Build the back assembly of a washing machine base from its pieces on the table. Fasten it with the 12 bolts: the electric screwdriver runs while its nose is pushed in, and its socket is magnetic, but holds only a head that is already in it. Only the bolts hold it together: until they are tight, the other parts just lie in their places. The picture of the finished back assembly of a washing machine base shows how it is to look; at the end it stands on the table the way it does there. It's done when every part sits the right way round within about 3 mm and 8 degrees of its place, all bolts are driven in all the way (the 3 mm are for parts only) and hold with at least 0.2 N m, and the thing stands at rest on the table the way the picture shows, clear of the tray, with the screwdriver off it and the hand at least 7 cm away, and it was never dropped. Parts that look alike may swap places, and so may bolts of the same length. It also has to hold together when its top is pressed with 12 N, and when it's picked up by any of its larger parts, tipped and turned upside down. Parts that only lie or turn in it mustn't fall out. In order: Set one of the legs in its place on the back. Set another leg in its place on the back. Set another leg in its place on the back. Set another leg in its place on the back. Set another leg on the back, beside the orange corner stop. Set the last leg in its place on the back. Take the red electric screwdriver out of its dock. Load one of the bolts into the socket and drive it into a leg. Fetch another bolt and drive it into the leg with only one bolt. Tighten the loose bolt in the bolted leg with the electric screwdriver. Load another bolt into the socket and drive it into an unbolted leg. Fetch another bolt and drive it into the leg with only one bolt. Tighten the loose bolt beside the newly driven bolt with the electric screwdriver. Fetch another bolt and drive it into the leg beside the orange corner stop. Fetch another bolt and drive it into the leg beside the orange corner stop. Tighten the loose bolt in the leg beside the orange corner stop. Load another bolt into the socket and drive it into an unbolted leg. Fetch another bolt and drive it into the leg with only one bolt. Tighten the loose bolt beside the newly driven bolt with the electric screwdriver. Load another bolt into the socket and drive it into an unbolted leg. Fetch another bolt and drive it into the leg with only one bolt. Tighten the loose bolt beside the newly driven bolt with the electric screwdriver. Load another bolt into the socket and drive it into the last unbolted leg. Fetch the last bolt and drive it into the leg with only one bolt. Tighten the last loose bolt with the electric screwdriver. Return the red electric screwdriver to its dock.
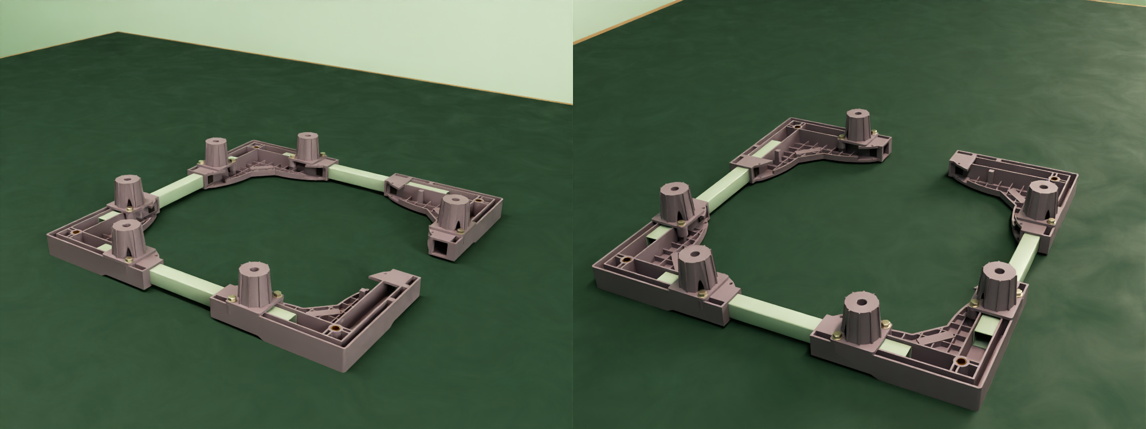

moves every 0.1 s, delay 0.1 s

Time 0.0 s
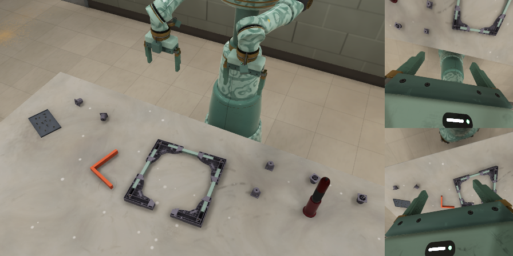C548 R474703513505600499590495457110e499645580 L544695472501600502409500542110e591643526

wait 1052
L499499500500501500500
L493497497499504502500
L485494494497509504500e504498488
L477491491495515505500e507497480
L472489491494520506500e509494473
L470490493494525506500e510491468
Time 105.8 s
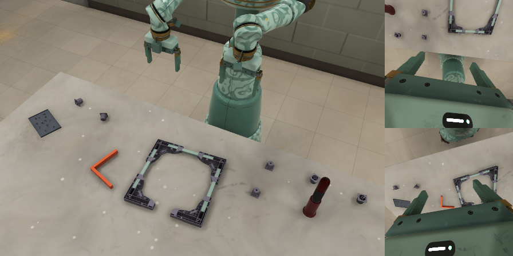C548 R474704513505600499590495457110e499645580 L537692469496600497418498557110e593641518

L473493495495528505500e513488463
L479498498496530503500e515485460
L490504499497530501500e518482459
L504510498498528499500e521479460
L518516495500525497500e523476461
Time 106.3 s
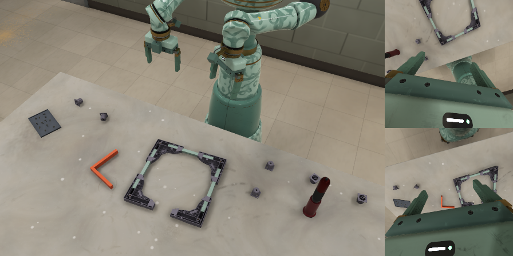C548 R474704513505600499590495457110e499645580 L527692466488599493456501590110e601633498

L529519492502521495500e523474464
L539519488502517494500e523473468
L543517486502513494500e522475473
L544514485503509494500e520477478
L541511486503506495500e517480483
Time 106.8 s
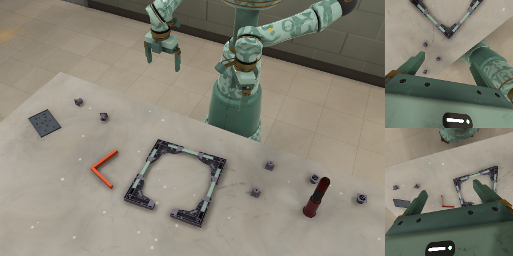C548 R474704513505600499590495457110e499645580 L544701460497600497487502599110e612620483

L533507488502504496500e513484488
L522504492501502497500
L511502497
L504501499
hold
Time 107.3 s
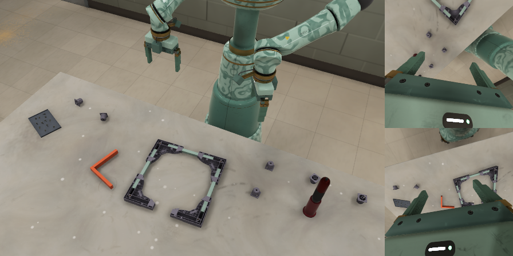C548 R474703513505600499590495457110e499645580 L557704456502600500492500600110e616616480

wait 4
L500499501
hold
R499499499500500501500
R496500497499500502500
R493500493497501505500
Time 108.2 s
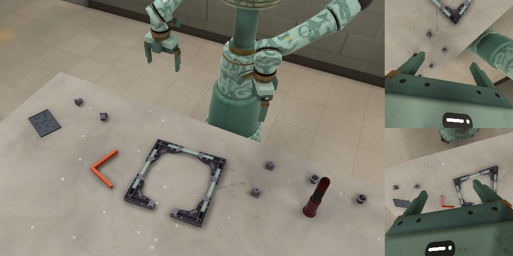C548 R473703512504600499590496457110e499645580 L557704456502600500492500600110e616616480

R489501490496501507500
R485500486494501509500
R481499482492500512500e493500499
R477498478491499514500 Le499497497
R475495474489498516500e490499499
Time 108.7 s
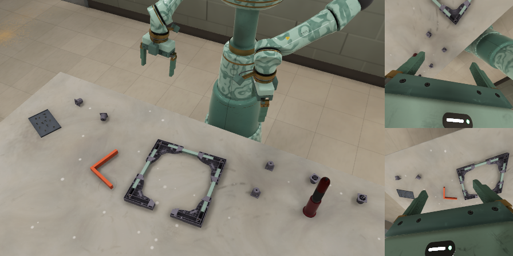C548 R466704505488599489590506456110e494645580 L557704456502600500491500600110e616616480

R473492470487496518500
R472488466485493520500e486498500
R473483462483490521500
R476479459481486523500e484497501
R483475457481482523500
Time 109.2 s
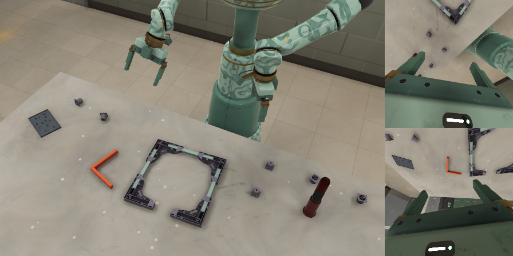C548 R452698488459583462589526462110e487644578 L557704456502600500491500600110e616615479

R492472455481478523500e482496501
R502472457482473523500
R514475460484468523500
R526480466487464522500
R537486473490461520500
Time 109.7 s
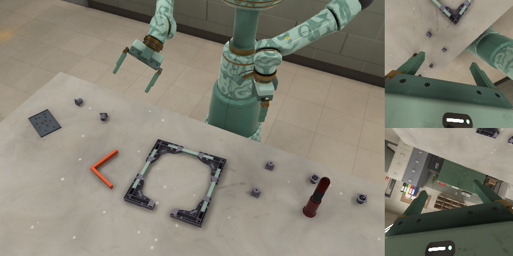C548 R452685466460548422583555491110e476641578 L557704456502600500491500600110e616615479

R545492481494457521500
R548495490497454524500
R547498499500452528500
R541504509503451532500e471484495
R529511520507453533500e471482494
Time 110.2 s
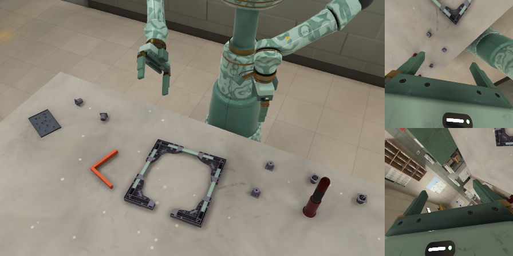C548 R474682459513536408538584539110e464635576 L557704456502600500491500600110e616615479

R516521531511456533500e473482495
R501528539514459532500e474481496
R486532546517463531500e476481496
R472531549519468530500e478481497
R462528550520474528500e480481498
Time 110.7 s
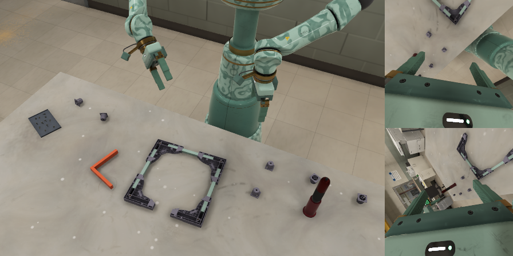C548 R476695477540572443454570555110e451626575 L557704456502600500491500600110e616615479

R454523549521478526500e482482498
R449516546520482524500
R449510542519486522500e486485499
R452504537517489519500
R458500532515492516500e492490500
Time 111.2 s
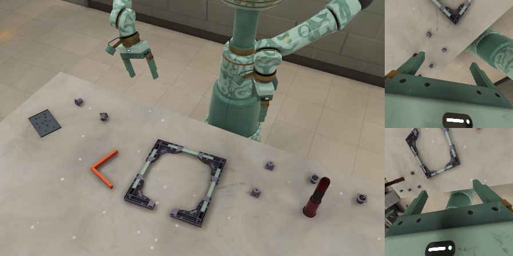C548 R452704500515597482416522549110e443617575 L557704456502600500492500600110e616615479

R463498527513494514500
R471498521510496511500
R479497514507497508500
R488497508504498505500e498499501
hold
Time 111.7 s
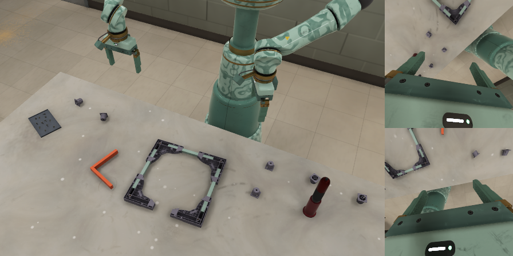C548 R436704511496600501410496543110e440614575 L557704456502600500491500600110e616615479

hold
hold
R501500501
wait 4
R500499500
L500499500
hold
hold
Re497504502 Le503505498
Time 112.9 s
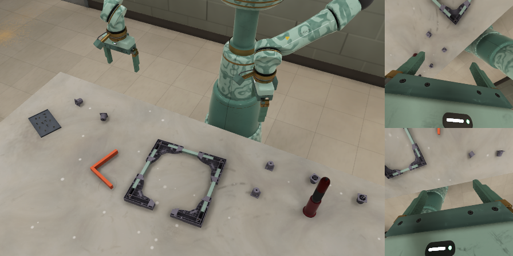C548 R436703512495600501410495543110e440614576 L557704456502600500491500600110e616615479

hold
Re495506503 Le505507497
hold
Re494507503 Le505507496
hold
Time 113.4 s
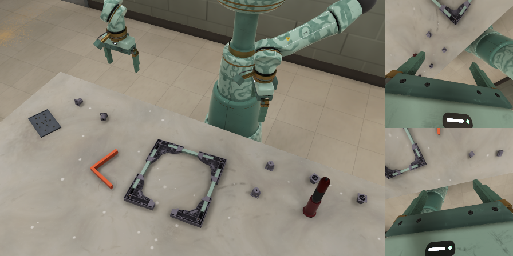C548 R436703512495600501410495543110e438617577 L557704456502600500491500600110e618618478

Re494509504 Le506509496
Re493508504 Le505509495
R501500501e493510504 Le506511495
Re494508503 L500498500e505509495
Re494509503 Le505509496
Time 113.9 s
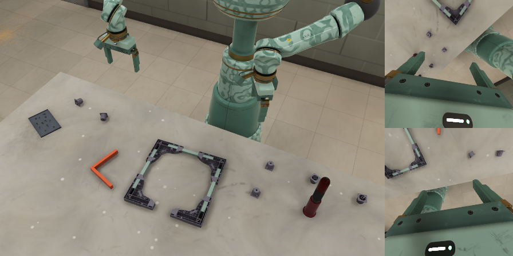C548 R436703512495600501410495543110e435621579 L557704456502600500491500600110e621623476

Re494510503 Le505510495
Re494510503 Le504510495
Re494511503 Le504511495
Re494511503 Le504512495
Re494512503 Le504512495
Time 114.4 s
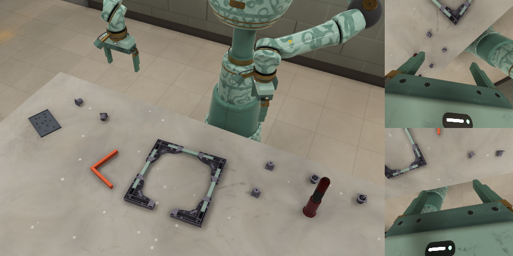C548 R436703512495600501410495543110e431626581 L557704456502600500491500600110e623629473

Re494512503 Le504512495
R500499500e495512502 Le504512495
Re495513502 Le503512495
Re495513502 Le503512495
Re495513502 Le503512494
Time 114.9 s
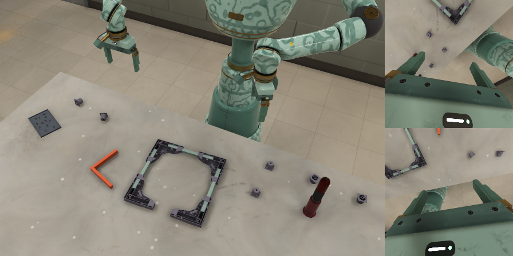C548 R436703512495600501410495543110e429633582 L557703456502600500492500600110e626635471

Re495513501 Le503512494
Re495514501 Le502512494
Re495514501 Le502512494
Re495514501 Le502512494
Re495514500 Le502512494
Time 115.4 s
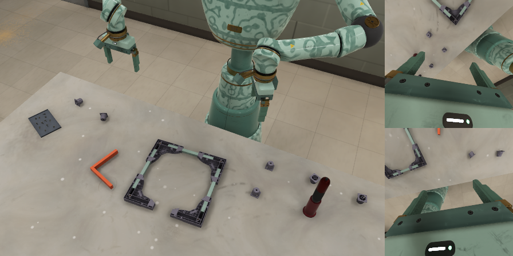C548 R436703512495600501410495543110e426640583 L557704456502600500491500600110e627641468

Re495514500 Le501512494
Re495514500 Le501511494
Re495514499 Le501511494
Re495514499 Le501511494
Re496514499 Le500511494
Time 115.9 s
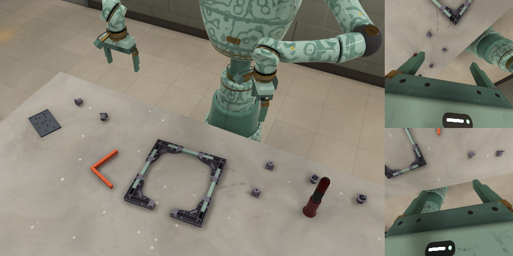C548 R436703512495600501410495543110e424647583 L557703456502600500491500600110e628647465

Re496514499 Le500510494
Re496513499 Le500509495
Re496512498 Le500509495
Re497512498
Re497512498 Le500508496
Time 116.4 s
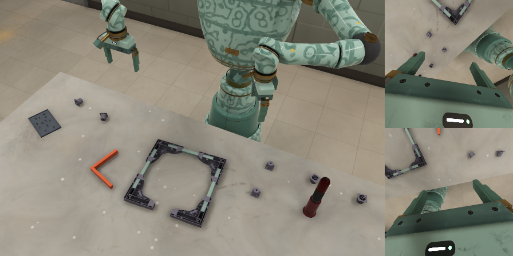C548 R436703512495600501410495543110e422654583 L557703456502600500492500600110e628652463

Re497511498
R500501501e498511498
hold
Re498509498 Le499506497
Re497511497 L500501501
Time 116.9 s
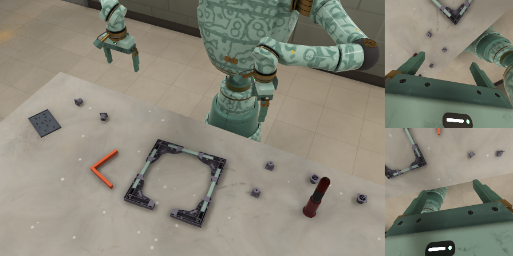C548 R436703512495600501410495543110e421659582 L557703455502600500491500600110e628654461

hold
Re498507498
hold
Re498508498
L500500500
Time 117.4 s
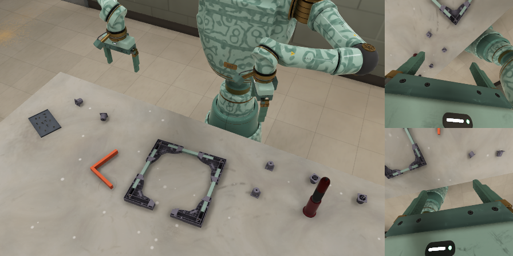C548 R436703512495600501410495543110e420663581 L557703456502600500491500600110e627658460

R500502500
Re499504499
hold
R501501501
hold
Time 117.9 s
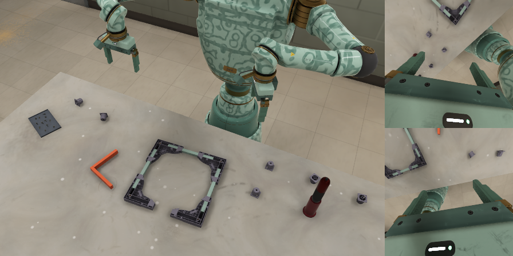C548 R436703512495600501410495543110e420664581 L557704456502600500491500600110e627659459

hold
hold
R500500500
hold
L501500501
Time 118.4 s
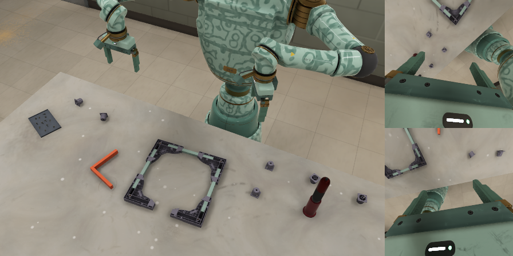C548 R436703512495600501410495543110e420665581 L557704456502600500491500600110e627659459

hold
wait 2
L500500500
R500504500 L500503500
R500509500e499508499 L500509500e500502498
R500514500e498514499 L500515500
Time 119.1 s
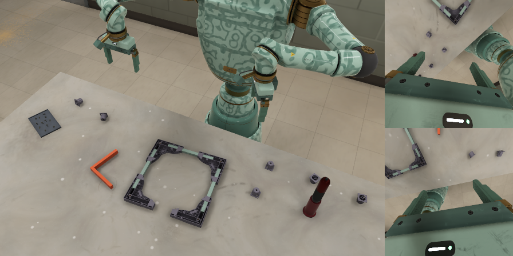C548 R436705512495600501410495543110e420666581 L557705456502600500492500600110e627660459

R500519500e497519499 L500519500
R500522500e497522499 L500522499
R500527500e496527498 L500527500e500518495
R500531500501500499500e496531497 L500531500e500520494
R500535500e495535497 L500534500501500500500e500527492
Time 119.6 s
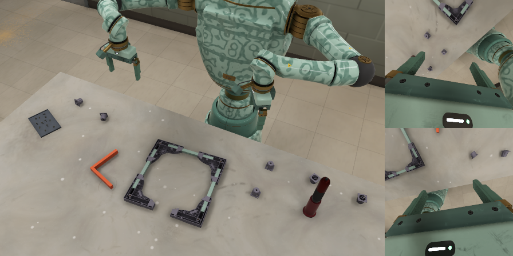C548 R436717511495600501410495543110e418678580 L557717455502600500491500600110e628669457

R500537500e493538498 L500536500e500533491
R500537500e492539498 L500537500e500534489
R500538501e490540497 L501539501e500536487
R500538501e488540497 L500538500e500535485
R500537500e486539496 L500536500e499534483
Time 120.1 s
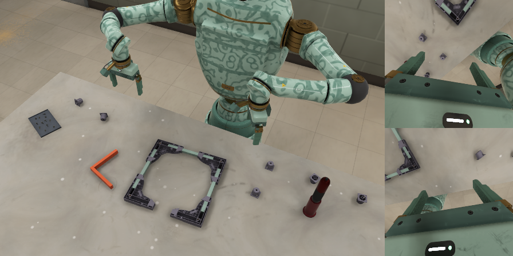C548 R435736511496600502410495543110e417699579 L557737455502600501492499600110e628687454

R500535500e485538495 L501535500500500500500e499534482
R500532501e483537495 L501532501e500532480
R501529501e482534495 L501529501e499528479
R501526501e481530495 L501525501e499524479
R500521501e481525495 L501521501e500520479
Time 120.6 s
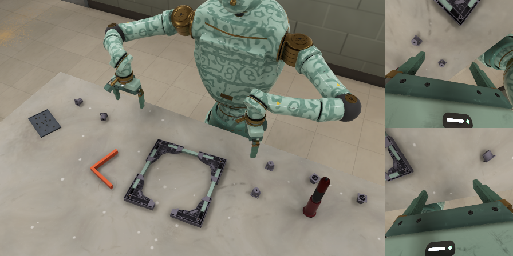C548 R436754511496600503410495543110e416716579 L557754455503600501492499600110e627703451

R500516502499500500500e481521495 L501516501e500516481
R501511502e482516496 L501511501499500501500e500511483
Re484510496 L501505501e500504486
Re487505496 Le500500489
Re490502497 Le499498492
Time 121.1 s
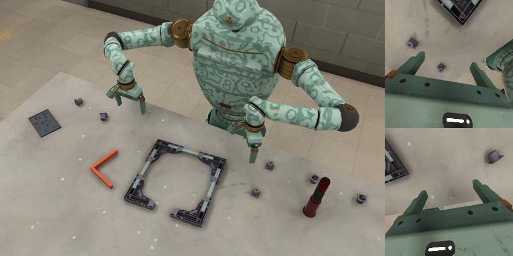C548 R436760512496600502410495543110e413722578 L557760456502600500492501600110e628707447

hold
R500500501500500500500
hold
hold
hold
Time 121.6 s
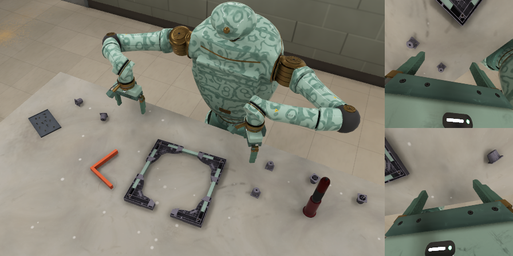C548 R436760512495600501410495543110e412722578 L557760456502600500492500600110e628707446

hold
hold
hold
hold
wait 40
R497499502
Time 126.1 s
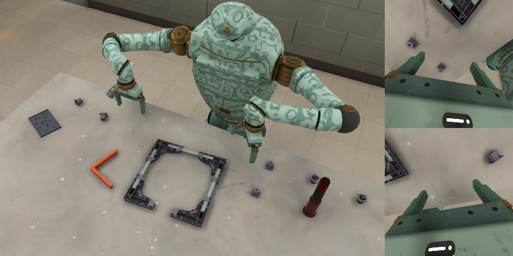C548 R436760512496600502410495543110e412722578 L557760456502600500492500600110e628707446

R492500505499501501500
R482501509
R472502514498502501500
R462502518498503501500
R455503522498503502500
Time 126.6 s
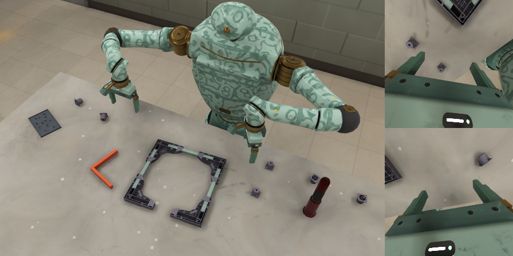C548 R424761517494600500411495545110e413719589 L557760456502600500492500600110e628707446

R451504523498503502500
R451503523497503502466
R451503523497503502500
R451504523497503502460
R451506524497503502476
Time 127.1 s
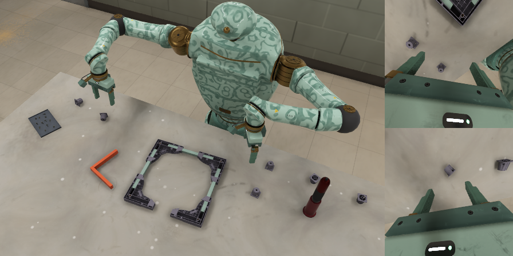C548 R399763529492600495414495550056e418712603 L557760456502600500492500600110e628707446

R452506525497503503500
R451505526498503503500
R452504525498503502500
R456506522498503502500
R461510519498503502500
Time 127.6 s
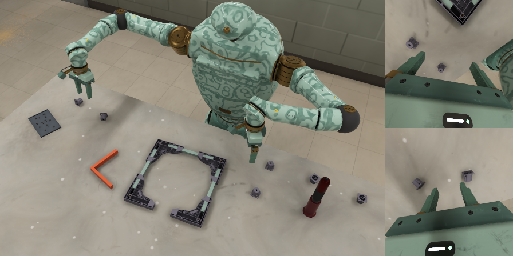C548 R374766541489599491417495555052e420709606 L557760456502600500492500600110e628707446

R470513514498502502500
R480515508
R488514503
R495512500
R499507499
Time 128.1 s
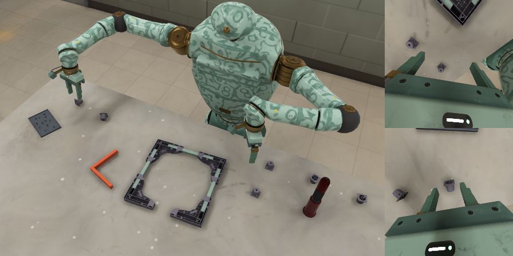C548 R363773546487599490418495556052e418711604 L557760456502600500492500600110e628707446

hold
hold
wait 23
R500501500
R500504499
R500508499
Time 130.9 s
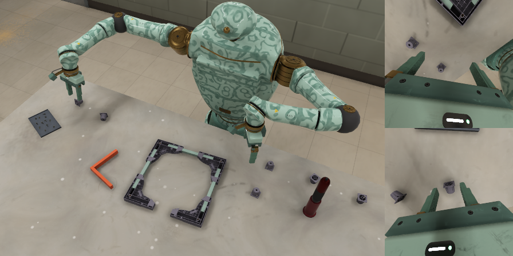C548 R363775545487599490418495556052e418712604 L557760456502600500492500600110e628707446

R499511499
R498514498499501500500
R498515498
R499515498
R499513499
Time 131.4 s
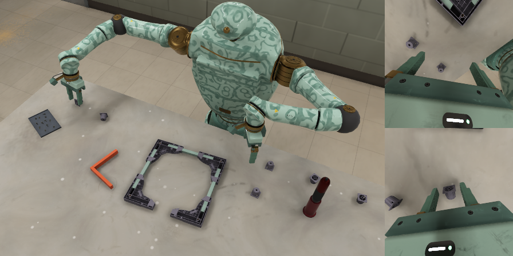C548 R363782544487599489418495557052e417714602 L557760456502600500492500600110e628707446

R499509499
R499505499
R500502499
hold
R501500500500500500487
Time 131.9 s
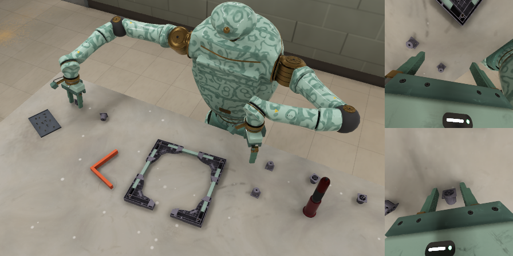C548 R362785544487599489418495557052e417715601 L557760456502600500492500600110e628707446

hold
hold
hold
R500499500500500500487
hold
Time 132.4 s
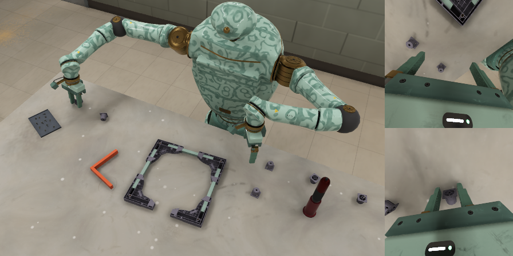C548 R362785544487599489418495557032e417715601 L557760456502600500492500600110e628707446

hold
R500499501500500500490
R500499501500500500490
R500499501500500500490
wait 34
R501496500 L498499500499500500500
R501491500 L495498499498501501500
R501483499 L490495498496502501500
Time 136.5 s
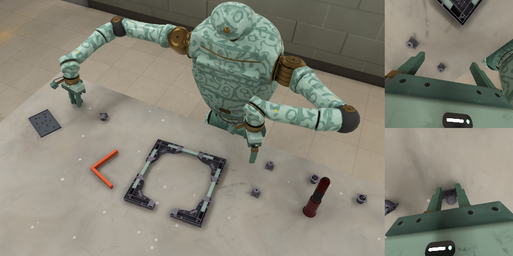C548 R362784544487599489418495557032e417715601 L556760456502600499492501600110e627707446

R503476498499500499500 L485494497494503502500
R507472491498501497500 L479492496492504503500
R512472483497502494500 L475490496491504504500
R520477471496503491500 L472489496491504505500
R526485460494504488500 L470490496491504506500
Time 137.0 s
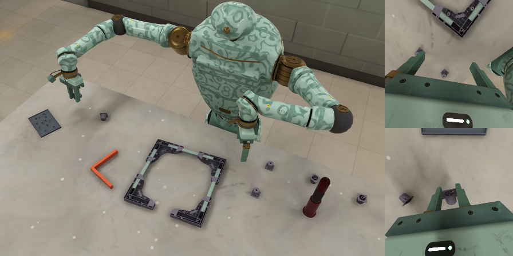C548 R366771538492599486419502559032e416714600 L546756453497599487497513599110e617704443

R531490453493505487500 L469490497491504506500
R534492451493506486500e493510477 L468489499492504507500
R536492451494505486500 L468489501492503508500
R537491452495504486500 L469489502493502508486
R539491453496504485500 L469489503493502509500
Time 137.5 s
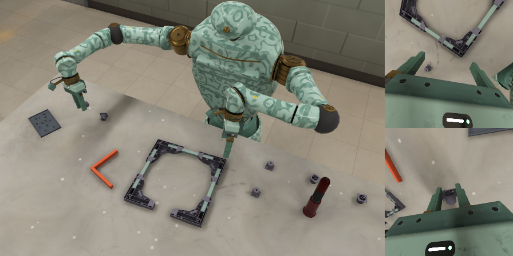C548 R383766514514596476428527564032e413720587 L530751453484595473501528596110e604702441

R539491455497504485500 L469488503494502510460
R541491456498504486500 L469488506494502510460
R543491458499503487500 L469488507495502510482e479504499
R544491460501503487500e499507470 L470488508496501511500
R546491461502503486500 L471488509497500511500
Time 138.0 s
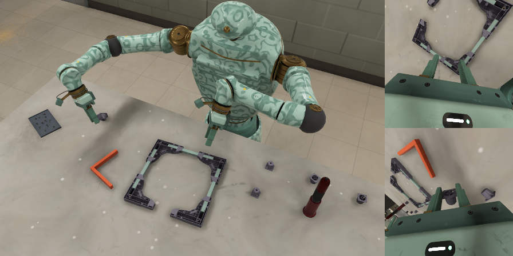C548 R404762491535589471442545568032e412726572 L513746455468588464499537593048e593703441

R546489463503502487500 L472488511497500511500
R546490466504502487500 L473489512497500512500
R547490467505502488500 L474489512498499513500
R549490469506502489500 L475488511499499512500
R551489473507502490500 L476488511499498512500
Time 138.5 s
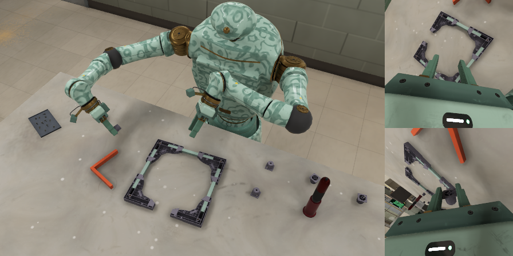C548 R428757472554581476456551574032e415730554 L498740460451577460489540591048e584703442

R553488475509502490500 L477489511500498513500
R554488478511502491500 L479490510501498512500
R554488480512502493500 L481490509501497511500
R550489483512502494500 L481494506501497510500
R543489487511502495500 L482500501501498508500
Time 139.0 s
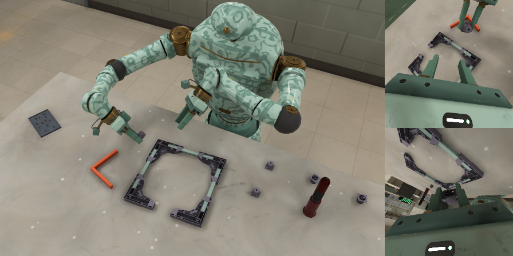C548 R456752459565575489466542584032e421731536 L487735465439567458477536590048e576705444

R533492491509502496500 L484506496501499505500
R522495495506501498500 L485509494
R512497498503501499500 L489509495499500501500
L493507497
R501499500 L497504498
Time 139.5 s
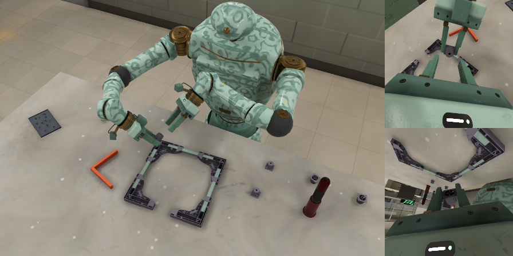C548 R469749456568573496470532590032e425731530 L479739463435563457473534590048e573711444

hold
hold
L500499501
hold
hold
hold
